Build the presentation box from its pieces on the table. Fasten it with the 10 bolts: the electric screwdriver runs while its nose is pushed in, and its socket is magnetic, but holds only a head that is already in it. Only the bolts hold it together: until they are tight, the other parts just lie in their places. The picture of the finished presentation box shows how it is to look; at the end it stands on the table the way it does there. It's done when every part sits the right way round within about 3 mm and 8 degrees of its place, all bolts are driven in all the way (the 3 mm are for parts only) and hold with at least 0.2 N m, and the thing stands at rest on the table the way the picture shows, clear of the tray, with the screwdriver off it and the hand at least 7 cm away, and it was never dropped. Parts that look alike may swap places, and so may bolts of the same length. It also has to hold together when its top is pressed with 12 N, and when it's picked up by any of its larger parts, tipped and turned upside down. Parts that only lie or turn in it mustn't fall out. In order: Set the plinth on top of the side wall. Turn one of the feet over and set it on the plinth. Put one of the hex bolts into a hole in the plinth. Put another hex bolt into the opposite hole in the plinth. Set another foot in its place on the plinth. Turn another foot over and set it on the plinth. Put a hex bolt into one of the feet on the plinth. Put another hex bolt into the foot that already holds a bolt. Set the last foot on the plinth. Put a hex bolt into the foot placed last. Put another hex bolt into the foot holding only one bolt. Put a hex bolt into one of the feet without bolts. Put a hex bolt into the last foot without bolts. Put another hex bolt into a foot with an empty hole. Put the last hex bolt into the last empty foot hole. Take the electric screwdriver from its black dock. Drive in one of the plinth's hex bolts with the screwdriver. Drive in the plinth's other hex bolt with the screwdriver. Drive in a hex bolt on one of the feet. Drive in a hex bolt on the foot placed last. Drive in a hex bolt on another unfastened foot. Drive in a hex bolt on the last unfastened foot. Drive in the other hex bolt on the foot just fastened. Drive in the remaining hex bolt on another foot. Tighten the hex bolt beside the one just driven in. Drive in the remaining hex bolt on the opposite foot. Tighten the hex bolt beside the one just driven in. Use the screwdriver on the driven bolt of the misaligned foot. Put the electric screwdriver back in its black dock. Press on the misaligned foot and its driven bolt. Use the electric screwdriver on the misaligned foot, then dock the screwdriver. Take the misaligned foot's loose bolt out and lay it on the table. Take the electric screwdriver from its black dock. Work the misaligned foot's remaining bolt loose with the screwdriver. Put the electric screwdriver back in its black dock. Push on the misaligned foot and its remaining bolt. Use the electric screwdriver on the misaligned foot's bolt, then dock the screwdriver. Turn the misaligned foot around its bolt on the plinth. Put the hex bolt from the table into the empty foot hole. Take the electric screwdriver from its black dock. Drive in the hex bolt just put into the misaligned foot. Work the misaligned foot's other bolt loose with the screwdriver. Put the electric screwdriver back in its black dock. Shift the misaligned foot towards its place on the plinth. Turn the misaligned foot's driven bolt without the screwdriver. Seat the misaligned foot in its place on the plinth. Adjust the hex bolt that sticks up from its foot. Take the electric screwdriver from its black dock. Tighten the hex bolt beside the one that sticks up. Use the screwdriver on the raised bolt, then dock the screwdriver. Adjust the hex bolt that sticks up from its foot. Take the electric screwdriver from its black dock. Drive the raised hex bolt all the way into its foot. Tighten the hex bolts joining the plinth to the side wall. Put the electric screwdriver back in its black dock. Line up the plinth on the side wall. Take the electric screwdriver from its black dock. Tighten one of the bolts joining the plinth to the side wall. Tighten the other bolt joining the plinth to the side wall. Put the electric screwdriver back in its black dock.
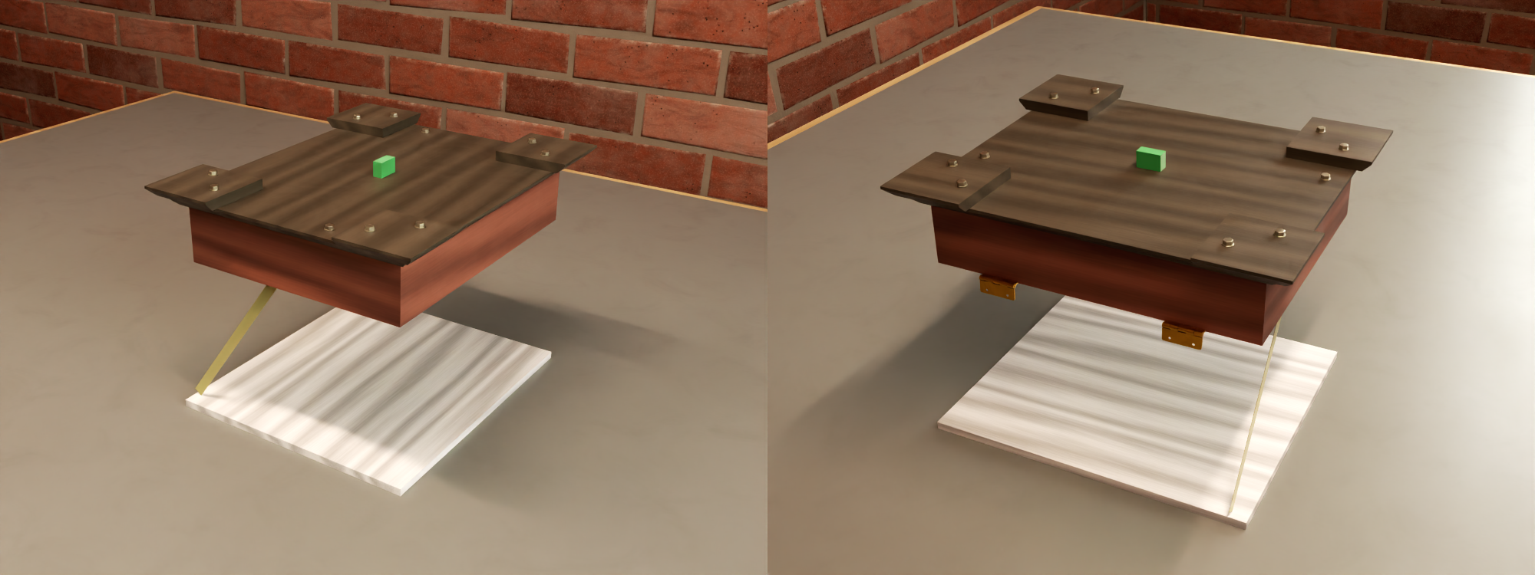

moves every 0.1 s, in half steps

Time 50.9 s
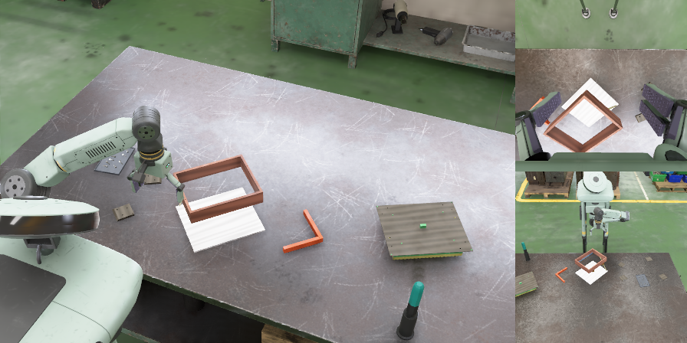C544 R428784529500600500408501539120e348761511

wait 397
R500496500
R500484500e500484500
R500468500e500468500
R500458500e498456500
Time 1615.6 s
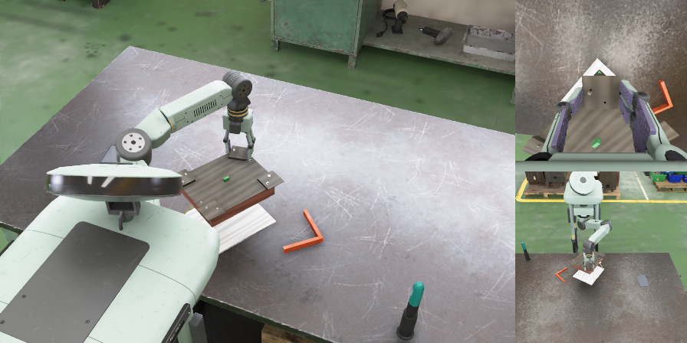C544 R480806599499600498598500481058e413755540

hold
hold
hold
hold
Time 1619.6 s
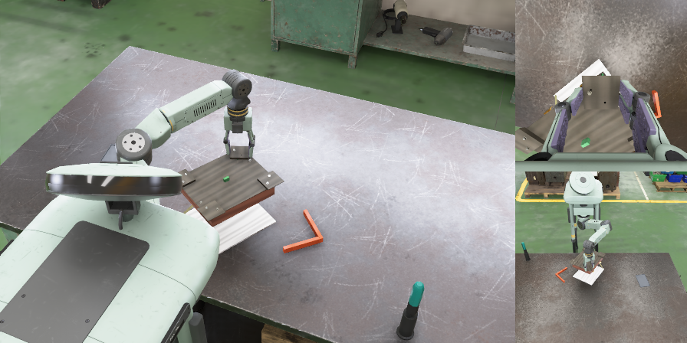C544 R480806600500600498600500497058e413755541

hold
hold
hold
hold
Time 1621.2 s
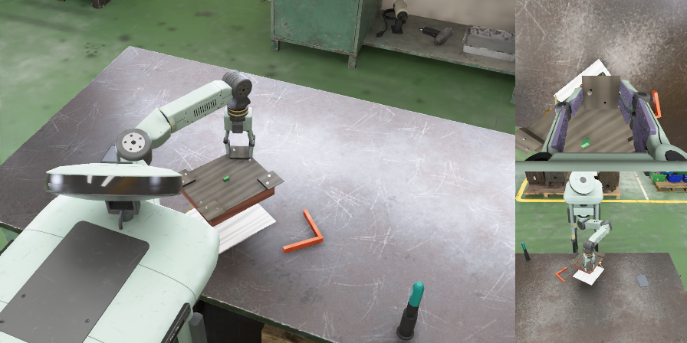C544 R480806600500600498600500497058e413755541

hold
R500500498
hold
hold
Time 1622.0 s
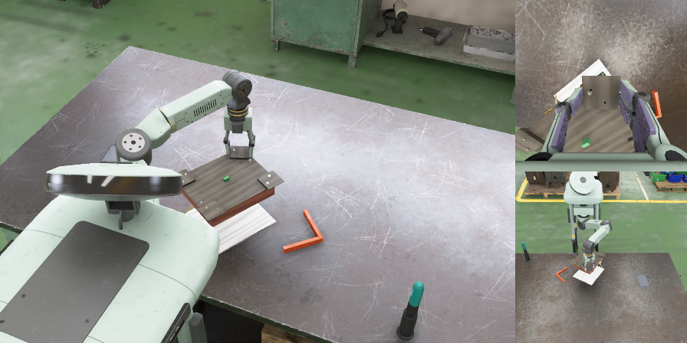C544 R480806600500600498600500497058e413755541

R500500500500500500515
hold
hold
hold
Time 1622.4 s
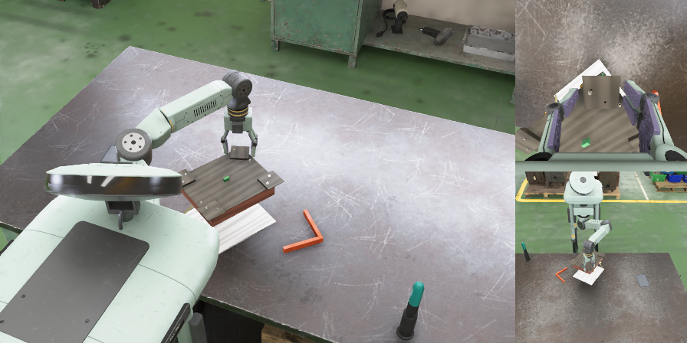C544 R480806600500600499600500497073e413755541

hold
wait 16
R500498500
R500492500
R502486500
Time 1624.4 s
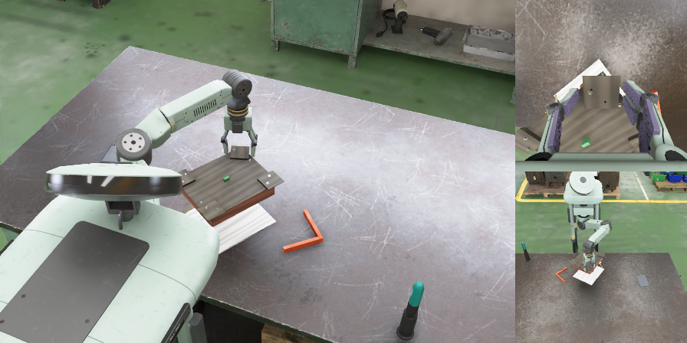C544 R480806600500600498600500497073e413755541

R502476500
R500470500500506500500
R496472499500518500500
R493480495500536500460
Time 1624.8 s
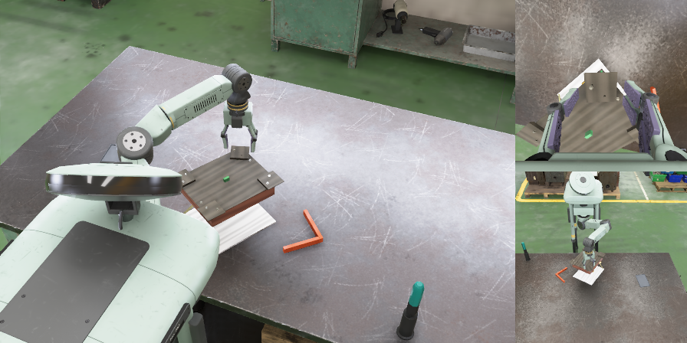C544 R480800600500600498600500491073e414753540

R490490491502554498460
R488496488502570498460
R485500486502578500460
R486502488502580500460
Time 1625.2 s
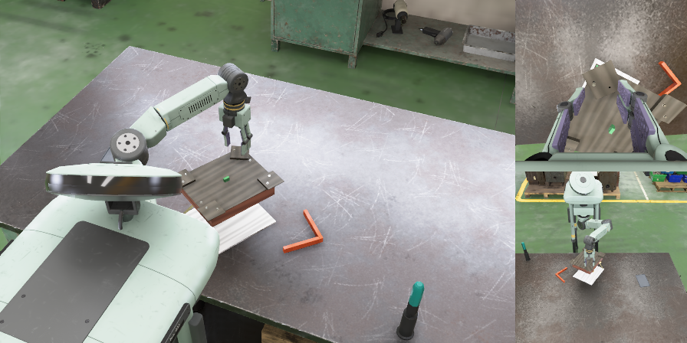C544 R478799598501600499589499454054e410754539

R488502488502580500460
R488502488502580500460
R487502486502580502500
R486502488502578502500
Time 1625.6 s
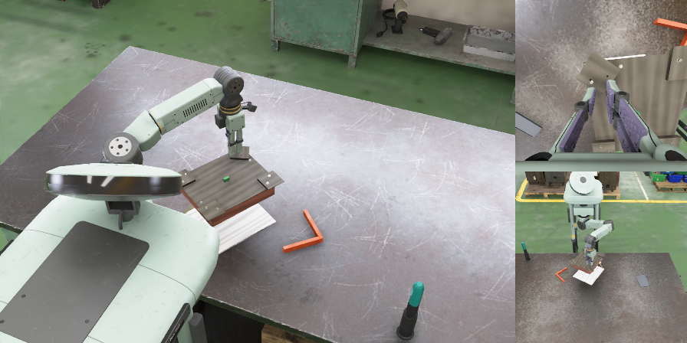C544 R475799595501600501544501410013e405757539

R488502488502574502500
R490502490500562500500
R492502491500544500500
R495504495500524500500
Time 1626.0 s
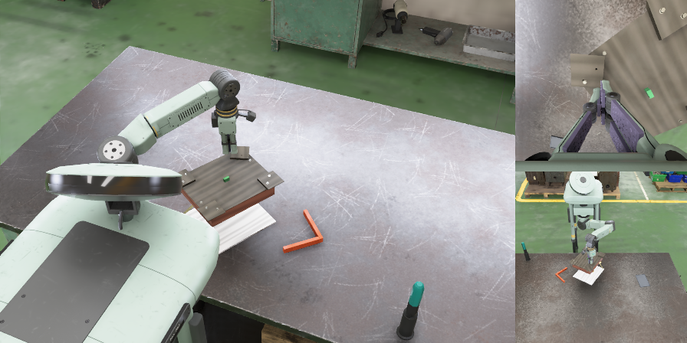C544 R473800593501600502503502400000e402760538

R500504498500510502500
R500504500
R500508500500500500500
R500512500
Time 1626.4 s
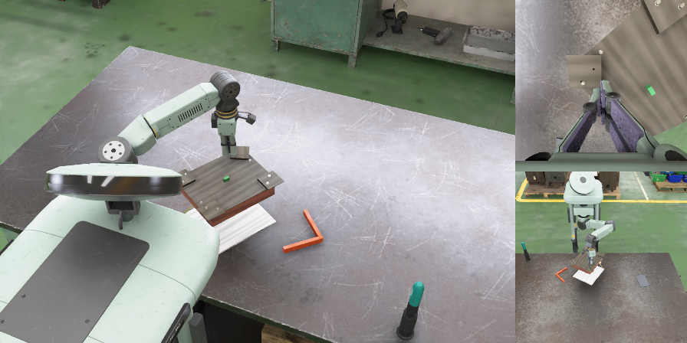C544 R473801592501600502496502400000e402760538

R500516502
R500514502
R500510500
R500506498
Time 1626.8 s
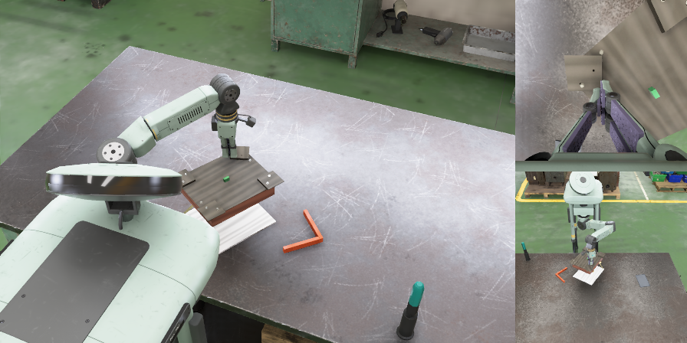C544 R473803593501600502496502400000e401762539

R500504500
hold
hold
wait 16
R500502500
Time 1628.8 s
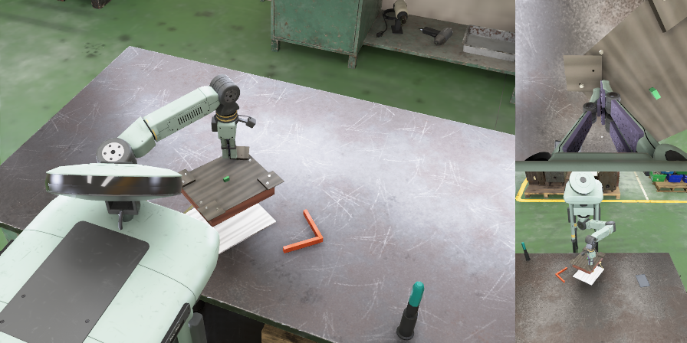C544 R473804593501600502496502400000e401762539

hold
R500504498
R500504498
R500506500
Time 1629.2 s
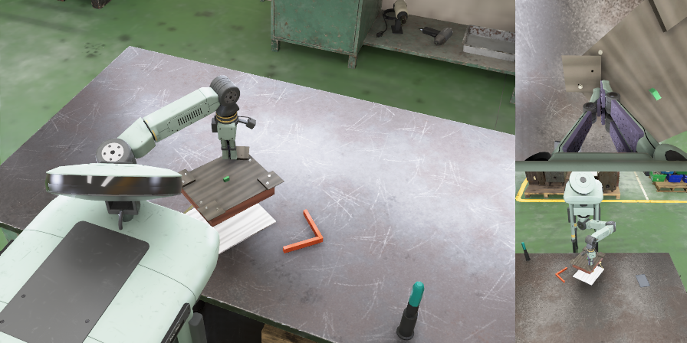C544 R473805592501600502496502400000e401762539

R500506500
R500506500
R500508500
R500510500
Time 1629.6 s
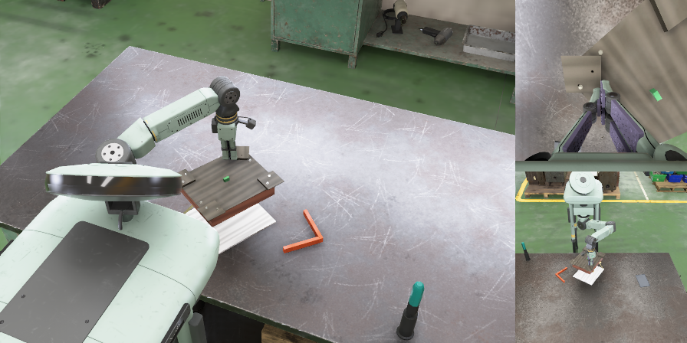C544 R473805592501600503496503400000e400762539

R500512500
R500514500
R500516500
hold
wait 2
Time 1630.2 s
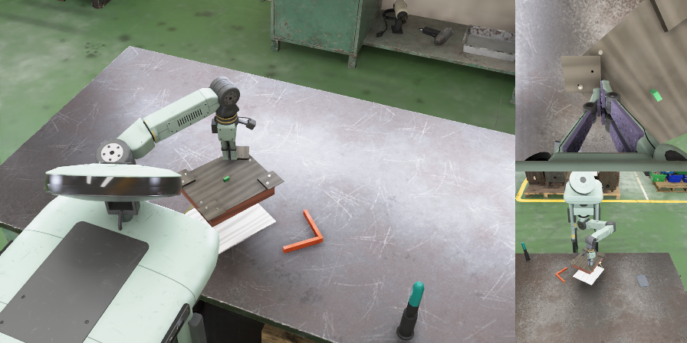C544 R473805592501600503496503400000e400762539

R500516500
hold
hold
hold
hold
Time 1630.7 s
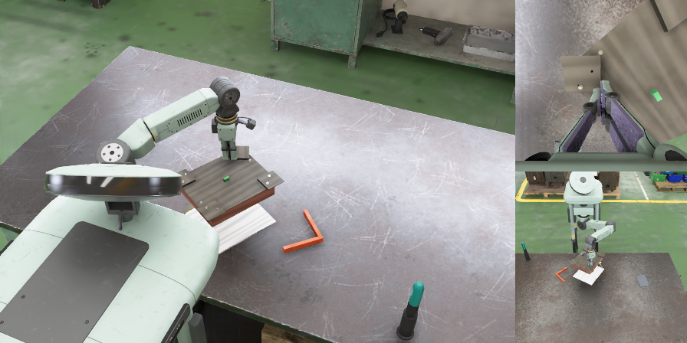C544 R473805592501600503496503400000e400762539

hold
R498518500
hold
hold
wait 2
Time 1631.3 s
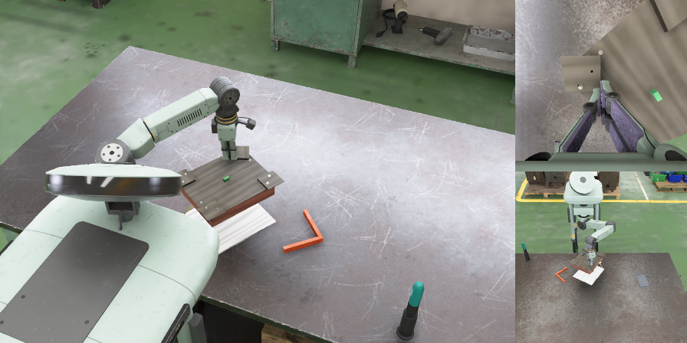C544 R473805592502600503496503400000e400762539

hold
hold
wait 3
R500520500
hold
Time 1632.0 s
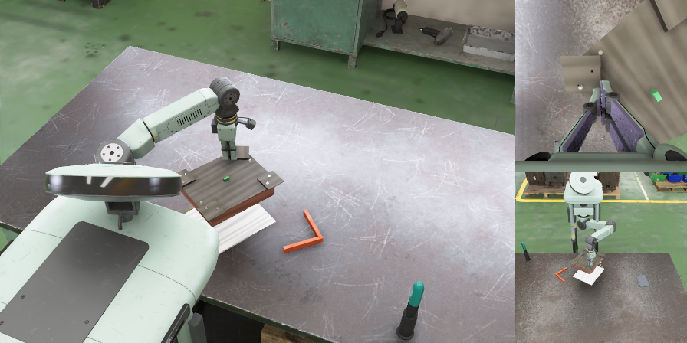C544 R473805592502600503496503400000e400762539

R498522500
hold
hold
hold
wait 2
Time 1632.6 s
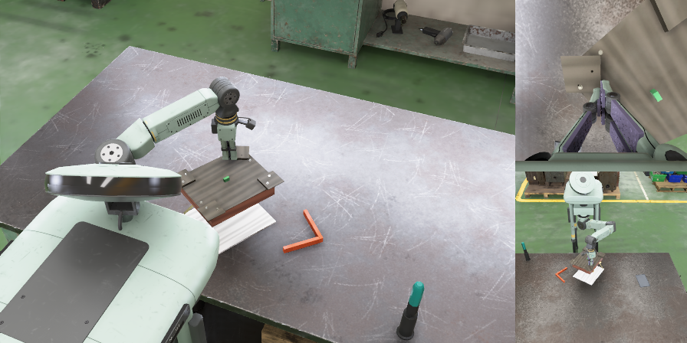C544 R473805592502600503496504400000e400763539

hold
hold
hold
R500522500
R500522500496496501500
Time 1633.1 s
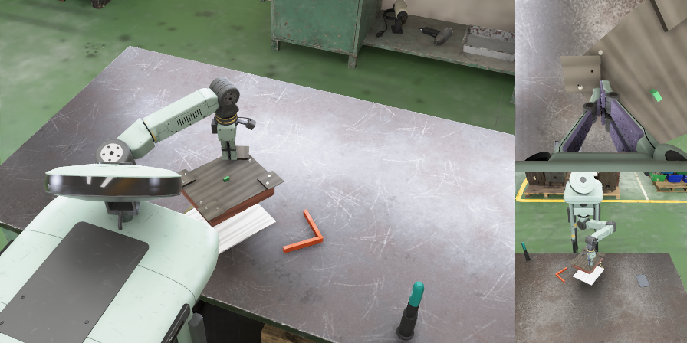C544 R473805592502600503496504400000e400763539

R500522500496494501500
R500522500498494500500
R502522500498494502500
R502520500496492503500
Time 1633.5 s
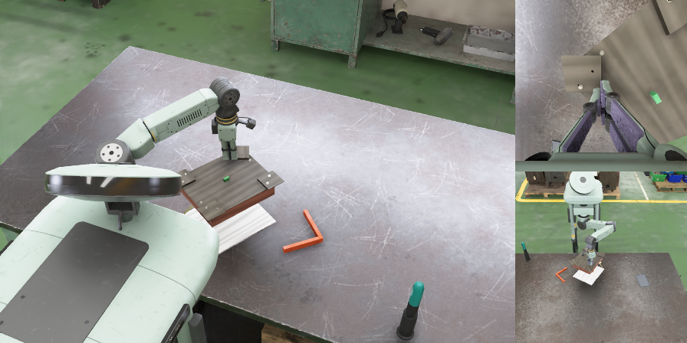C544 R473805592502600504500504400000e400762538

hold
hold
hold
hold
hold
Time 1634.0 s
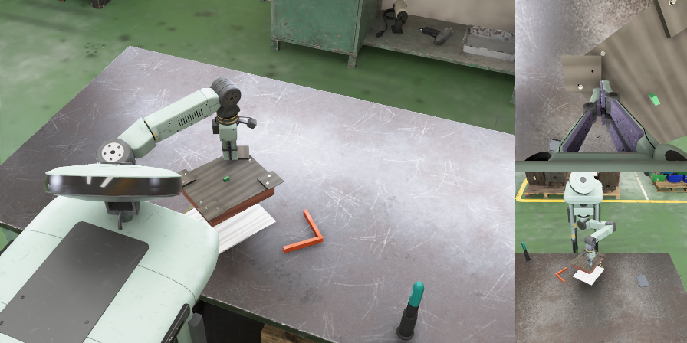C544 R473805592501600503503503400000e401762539

hold
hold
hold
hold
R500522500498498500500
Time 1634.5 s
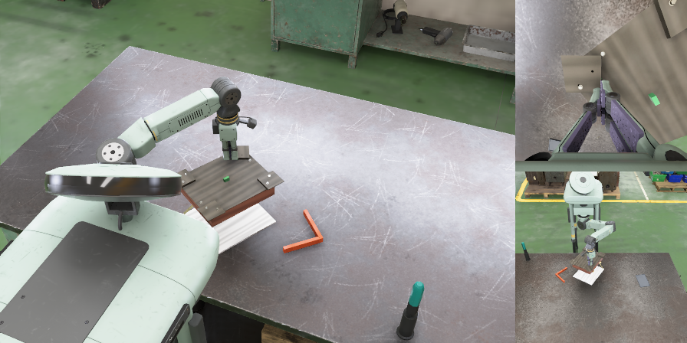C544 R473805592501600503503503400000e401762539

R502522500498496500500
R502522500498494500500
R502522500496494501500
R502522500496492501500
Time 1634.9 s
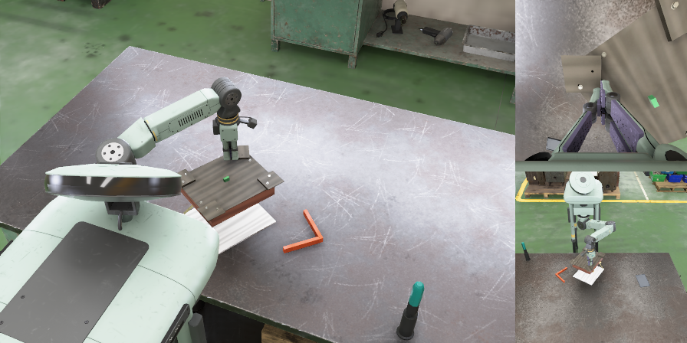C544 R473805592501600504506504400000e401762539

hold
R502522500498496500500
hold
hold
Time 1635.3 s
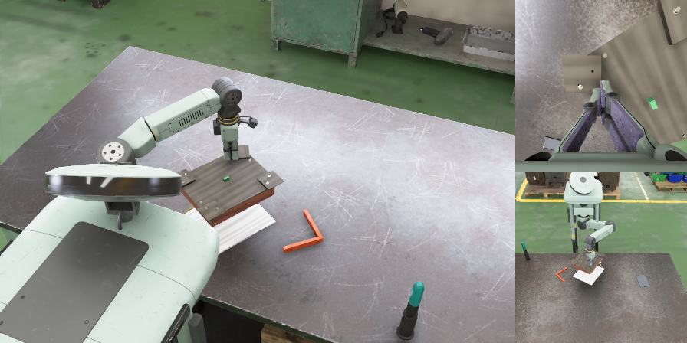C544 R474805592501600504510504401000e401761539

R500522500
hold
hold
hold
hold
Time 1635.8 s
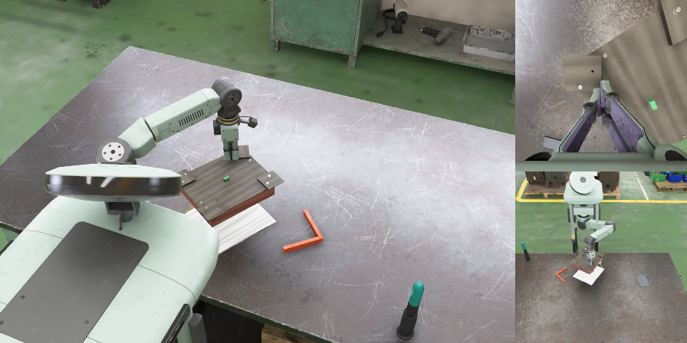C544 R474805592501600504510504401000e401761539

hold
hold
hold
hold
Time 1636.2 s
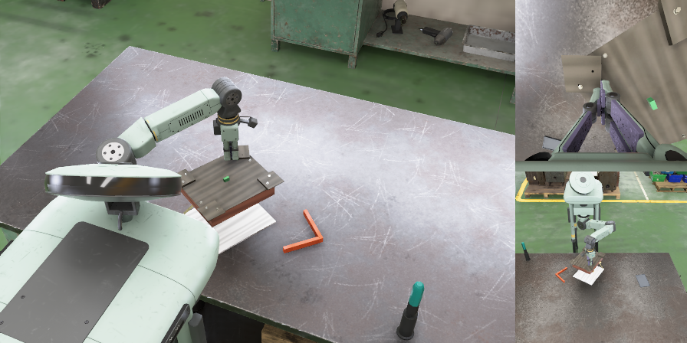C544 R474805592501600504510504401000e401761539

hold
hold
hold
hold
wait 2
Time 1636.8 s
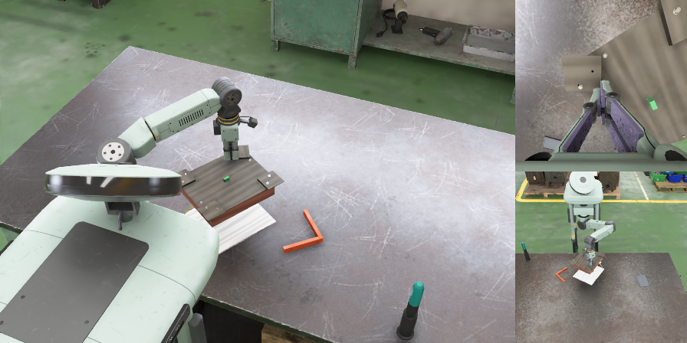C544 R474805592501600504510504401000e401761539

hold
hold
hold
hold
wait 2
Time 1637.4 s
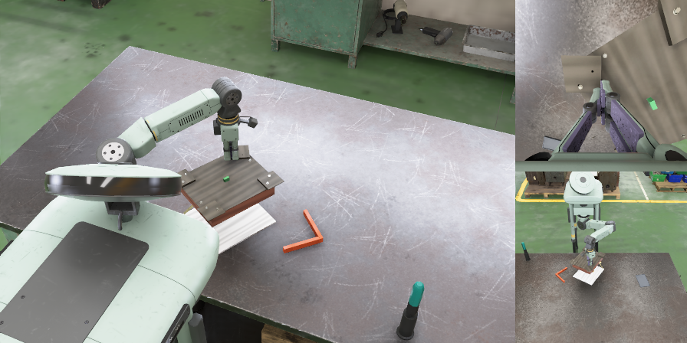C544 R474805592501600504510504401000e401762539

hold
hold
hold
hold
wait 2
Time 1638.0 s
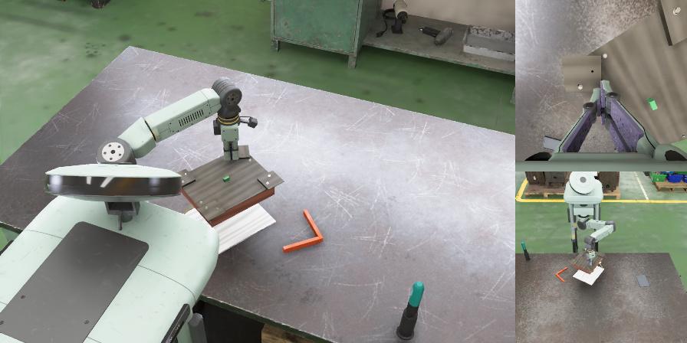C544 R474805592501600504510504401000e401761539

hold
hold
hold
hold
hold
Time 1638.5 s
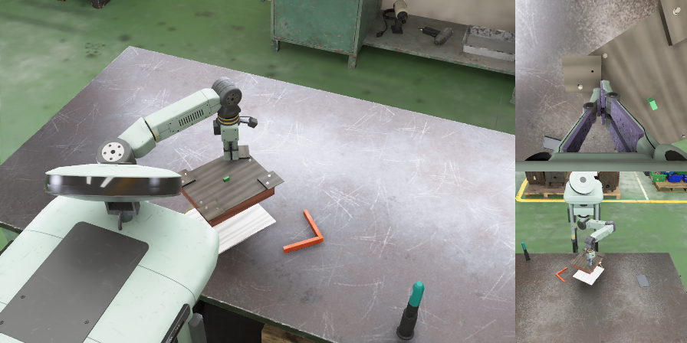C544 R474805592501600504510504401000e401761539

hold
hold
hold
hold
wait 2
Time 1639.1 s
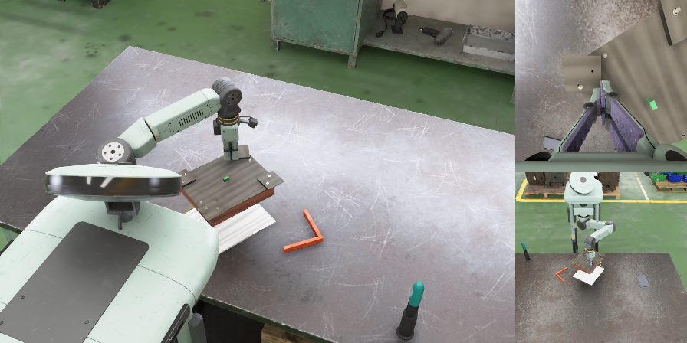C544 R474805592501600504510504401000e401761539

hold
hold
hold
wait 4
R500524500
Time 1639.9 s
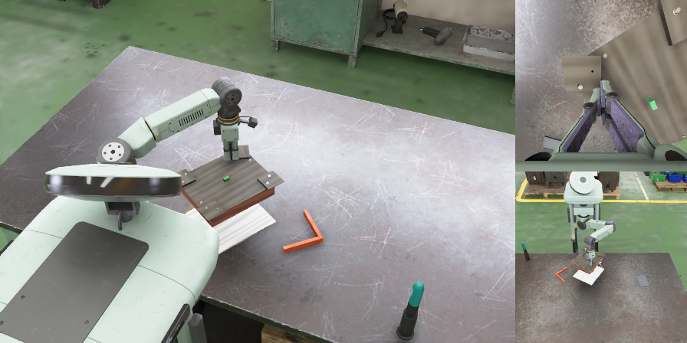C544 R474805592501600504510504401000e401761539

hold
R498526500
R498528500
hold
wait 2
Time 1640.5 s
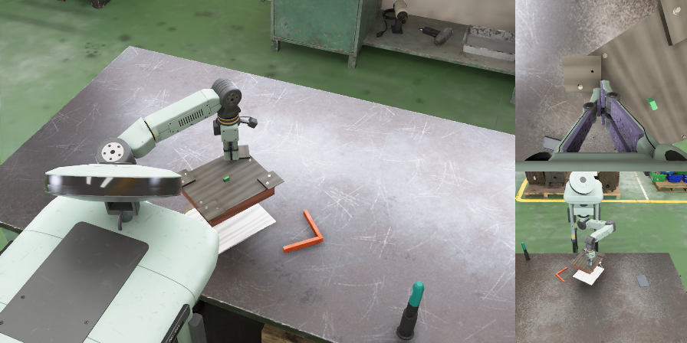C544 R474805592501600504510504401000e401762539

hold
hold
hold
hold
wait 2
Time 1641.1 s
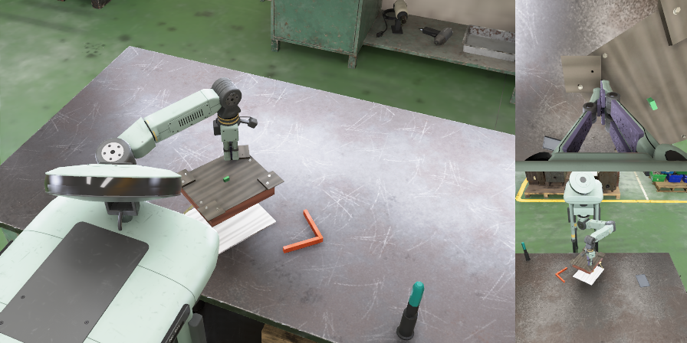C544 R474805592501600504510504401000e401762539

R498530502
R498532502
R498534502
hold
hold
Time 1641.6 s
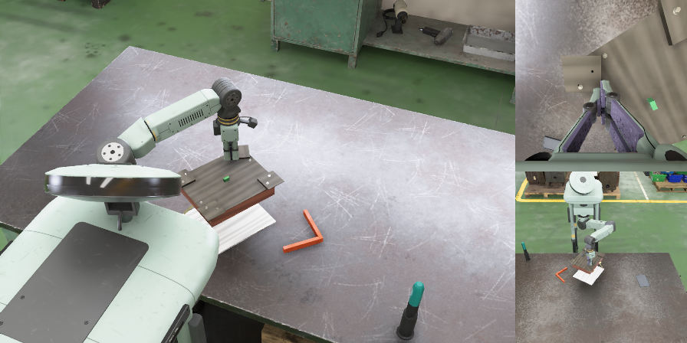C544 R474805592501600504510504401000e401762539

hold
hold
hold
hold
R500534502
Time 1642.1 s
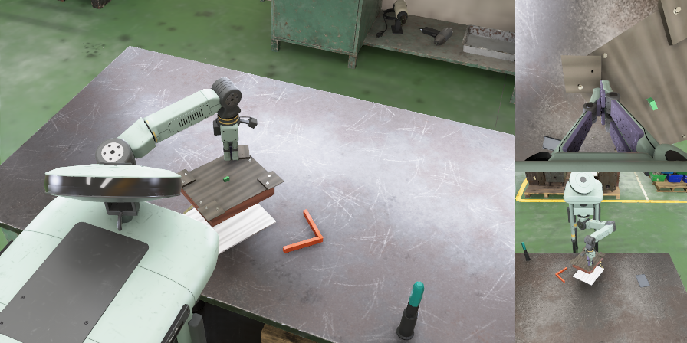C544 R474805592501600504510504401000e401762539

hold
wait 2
R498536502
R500538502
R500540502
